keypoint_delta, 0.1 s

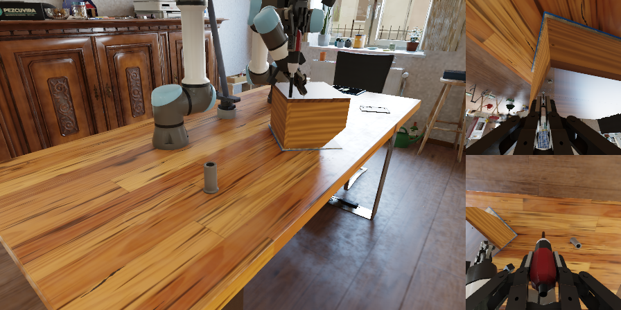R 169 68 866, 1 100 0, -59 0 -81, 30. L 251 246 1084, 53 83 19, -33 0 94, 6. Camera 489, 0 43 90, 100 -1 0

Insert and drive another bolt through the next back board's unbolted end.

R500499500494500491506500508 L502503500502500495498500505
